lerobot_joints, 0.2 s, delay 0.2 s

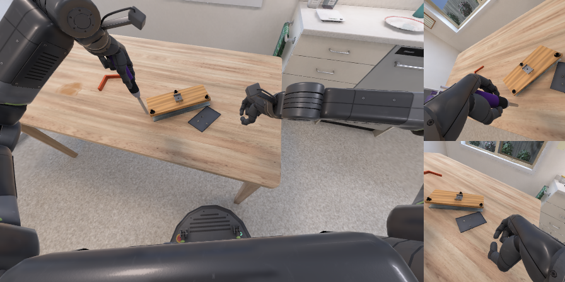R joints 100 58 -99 133 50 -62 99, 436 -132 172, 5 38 -92, 100 -8 2, 1, tips 17 35 106, 18 59 107, 7 43 74, -10 40 66, -21 39 60. L joints 87 43 -56 105 57 -108 58, 521 226 279, -7 5 -100, -97 -22 6, 23, tips 15 -26 124, 24 -64 125, 6 -64 125, -10 -43 57, -22 -42 51. Torso joints 242. Base. Head -3 53. Camera 106 -9 556, 53 -3 -85, -6 -100 0
{"right_j1.pos": 100.4, "right_j2.pos": 58.3, "right_j3.pos": -99.1, "right_j4.pos": 133.3, "right_j5.pos": 50.4, "right_j6.pos": -61.9, "right_j7.pos": 98.6, "right_grip.pos": 1, "right_thumb_x.pos": 17.4, "right_thumb_y.pos": 35.3, "right_thumb_z.pos": 106.2, "right_index_x.pos": 18.3, "right_index_y.pos": 58.7, "right_index_z.pos": 107.3, "right_middle_x.pos": 6.6, "right_middle_y.pos": 43.3, "right_middle_z.pos": 74.0, "right_ring_x.pos": -9.9, "right_ring_y.pos": 40.3, "right_ring_z.pos": 65.9, "right_little_x.pos": -20.8, "right_little_y.pos": 39.2, "right_little_z.pos": 59.5, "left_j1.pos": 86.7, "left_j2.pos": 43.1, "left_j3.pos": -56.0, "left_j4.pos": 105.4, "left_j5.pos": 57.1, "left_j6.pos": -107.5, "left_j7.pos": 58.3, "left_grip.pos": 24, "left_thumb_x.pos": 15.4, "left_thumb_y.pos": -26.2, "left_thumb_z.pos": 123.7, "left_index_x.pos": 23.7, "left_index_y.pos": -63.9, "left_index_z.pos": 124.7, "left_middle_x.pos": 6.3, "left_middle_y.pos": -64.0, "left_middle_z.pos": 125.2, "left_ring_x.pos": -10.3, "left_ring_y.pos": -42.7, "left_ring_z.pos": 56.7, "left_little_x.pos": -22.0, "left_little_y.pos": -41.8, "left_little_z.pos": 50.7, "t1.pos": 241.9, "forward.pos": 0.0, "left.pos": 0.0, "turn_left.pos": 0.0, "pan.pos": -3.4, "tilt.pos": 52.9}

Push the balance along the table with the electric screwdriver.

{"right_j1.pos": 100.5, "right_j2.pos": 58.2, "right_j3.pos": -99.1, "right_j4.pos": 133.3, "right_j5.pos": 50.3, "right_j6.pos": -62.1, "right_j7.pos": 98.9, "right_grip.pos": 1, "right_thumb_x.pos": 17.5, "right_thumb_y.pos": 35.2, "right_thumb_z.pos": 106.2, "right_index_x.pos": 18.3, "right_index_y.pos": 58.8, "right_index_z.pos": 107.3, "right_middle_x.pos": 6.6, "right_middle_y.pos": 43.3, "right_middle_z.pos": 74.1, "right_ring_x.pos": -9.9, "right_ring_y.pos": 40.3, "right_ring_z.pos": 66.0, "right_little_x.pos": -20.7, "right_little_y.pos": 39.2, "right_little_z.pos": 59.6, "left_j1.pos": 86.7, "left_j2.pos": 43.2, "left_j3.pos": -55.9, "left_j4.pos": 105.3, "left_j5.pos": 57.2, "left_j6.pos": -107.6, "left_j7.pos": 58.2, "left_grip.pos": 9, "left_thumb_x.pos": 16.2, "left_thumb_y.pos": -49.2, "left_thumb_z.pos": 116.1, "left_index_x.pos": 22.0, "left_index_y.pos": -53.1, "left_index_z.pos": 121.1, "left_middle_x.pos": 5.9, "left_middle_y.pos": -53.1, "left_middle_z.pos": 120.8, "left_ring_x.pos": -10.3, "left_ring_y.pos": -43.3, "left_ring_z.pos": 55.9, "left_little_x.pos": -21.6, "left_little_y.pos": -41.9, "left_little_z.pos": 50.6, "t1.pos": 242.0, "forward.pos": -7.1, "left.pos": -14.4, "turn_left.pos": 1.4, "pan.pos": -3.4, "tilt.pos": 52.9}
